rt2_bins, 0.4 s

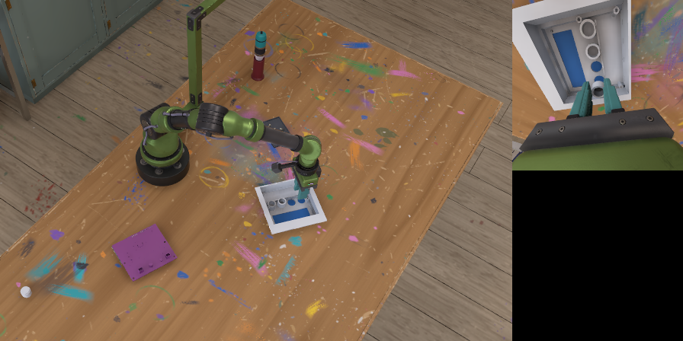R 430 138 62, -1 0 -100, -78 63 0, 24. Camera 841 -889 1657, -29 51 -81, 83 56 6

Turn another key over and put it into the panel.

0 128 127 121 128 128 128 204
